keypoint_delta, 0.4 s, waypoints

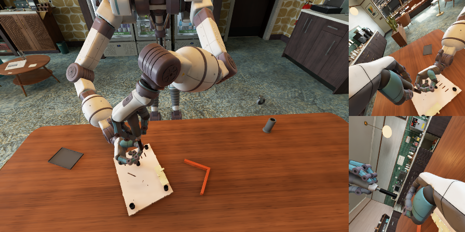R -140 553 370, 96 -21 -21, -20 7 -98, 0, tips 25 51 133, 28 65 134, 8 55 79. L -136 405 353, 9 100 -2, 95 -8 31, 19, tips 23 -36 153, 35 -77 155, 10 -74 154. Base. Camera 1487, -1 68 73, 100 2 0

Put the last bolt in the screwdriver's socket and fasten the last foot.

R500500500t500508494i501495498m500500500 L499500502486501495515499504t506467488i495525489m499509496 B500500500
